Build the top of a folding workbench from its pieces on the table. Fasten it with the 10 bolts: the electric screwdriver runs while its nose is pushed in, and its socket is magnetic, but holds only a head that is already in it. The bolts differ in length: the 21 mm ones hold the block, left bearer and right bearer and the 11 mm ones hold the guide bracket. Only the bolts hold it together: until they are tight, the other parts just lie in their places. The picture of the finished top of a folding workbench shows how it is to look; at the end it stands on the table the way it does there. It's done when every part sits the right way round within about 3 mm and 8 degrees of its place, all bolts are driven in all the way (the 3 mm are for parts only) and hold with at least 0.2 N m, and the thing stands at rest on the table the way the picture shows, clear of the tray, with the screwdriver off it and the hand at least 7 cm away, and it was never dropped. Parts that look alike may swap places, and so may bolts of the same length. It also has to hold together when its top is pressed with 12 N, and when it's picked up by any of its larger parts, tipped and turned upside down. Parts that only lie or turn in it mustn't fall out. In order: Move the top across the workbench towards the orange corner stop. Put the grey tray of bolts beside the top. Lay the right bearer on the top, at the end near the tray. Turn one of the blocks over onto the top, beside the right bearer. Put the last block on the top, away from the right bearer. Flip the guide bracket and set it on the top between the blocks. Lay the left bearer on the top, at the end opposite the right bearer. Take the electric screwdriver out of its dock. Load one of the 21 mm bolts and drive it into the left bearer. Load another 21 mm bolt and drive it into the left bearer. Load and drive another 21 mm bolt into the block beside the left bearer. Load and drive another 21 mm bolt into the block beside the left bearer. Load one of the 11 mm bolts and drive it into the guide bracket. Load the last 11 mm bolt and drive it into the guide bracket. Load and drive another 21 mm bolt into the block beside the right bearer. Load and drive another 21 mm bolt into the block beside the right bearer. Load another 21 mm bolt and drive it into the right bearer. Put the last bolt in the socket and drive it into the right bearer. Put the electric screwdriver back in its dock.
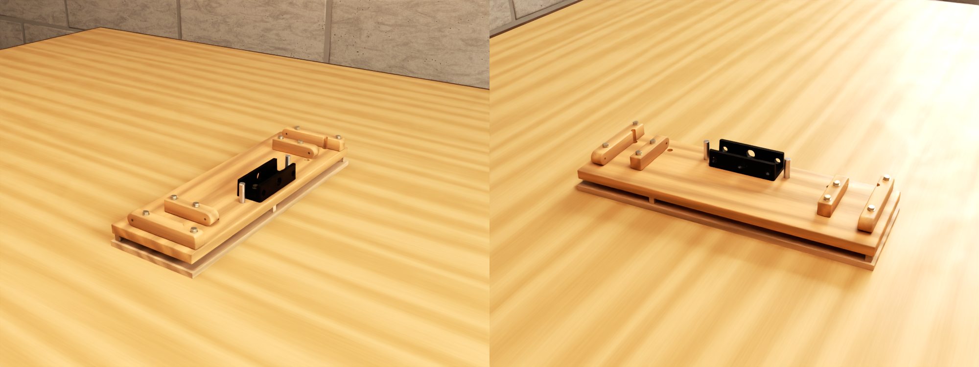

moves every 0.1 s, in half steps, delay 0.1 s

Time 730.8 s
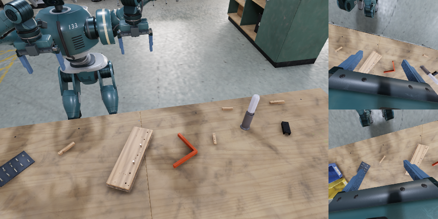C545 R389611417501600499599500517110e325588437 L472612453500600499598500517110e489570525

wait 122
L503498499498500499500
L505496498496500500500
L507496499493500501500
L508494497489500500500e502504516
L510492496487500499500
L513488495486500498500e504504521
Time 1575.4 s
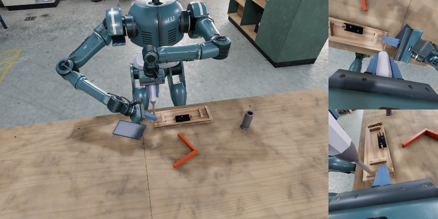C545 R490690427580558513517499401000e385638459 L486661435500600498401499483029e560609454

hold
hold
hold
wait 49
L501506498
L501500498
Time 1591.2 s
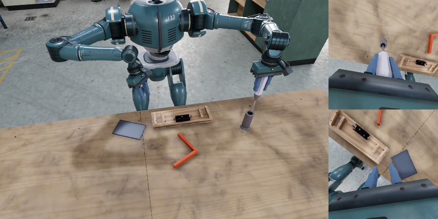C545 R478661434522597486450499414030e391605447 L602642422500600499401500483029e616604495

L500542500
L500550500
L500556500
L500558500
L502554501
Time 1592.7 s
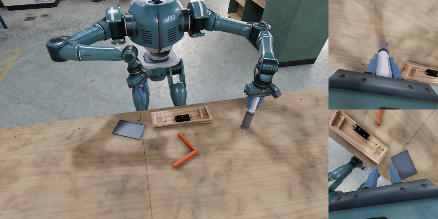C545 R478661434522597486450499414030e391605447 L602668422500600499401500483029e617613497

hold
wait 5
L500500500500500500523
hold
hold
hold
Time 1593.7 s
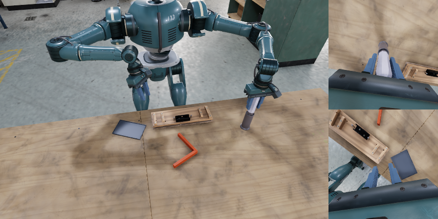C545 R478661434522597486450499414030e391605447 L602668422500600499401500483045e617613497

hold
hold
L500500500
L500492500
L500480500
L498462499
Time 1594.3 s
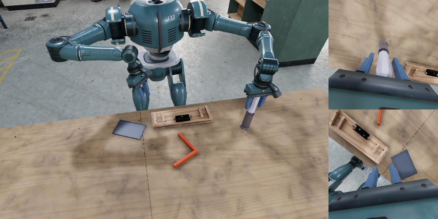C545 R478661434522597486450499414030e391605447 L602666422500600499401500483052e617612497

L497446501
L499432502
L501426503
L500430500e496470494
L500438500
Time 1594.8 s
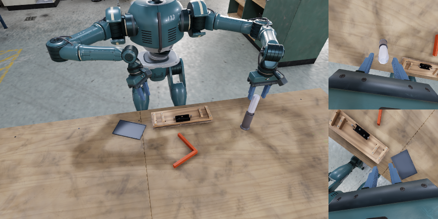C545 R478661434522597486450499414030e391605447 L602650422500600499401500483052e617607496

L501454498
L500470500
L500486500
hold
hold
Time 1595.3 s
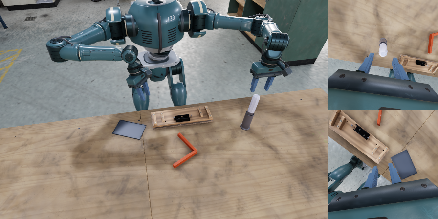C545 R478661434522597486450499414030e391605447 L602642422500600499401500483052e616604495

hold
hold
hold
hold
hold
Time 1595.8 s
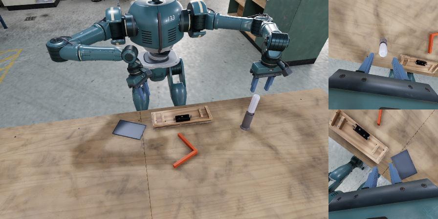C545 R478661434522597486450499414030e391605447 L602642422500600499401500483052e616604495

hold
hold
hold
hold
hold
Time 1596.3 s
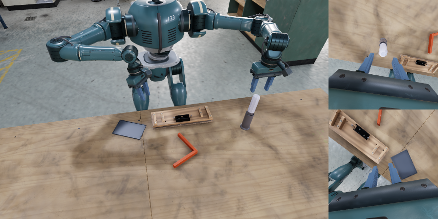C545 R478661434522597486450499414030e391605447 L602642422500600499401500483052e616604495

done
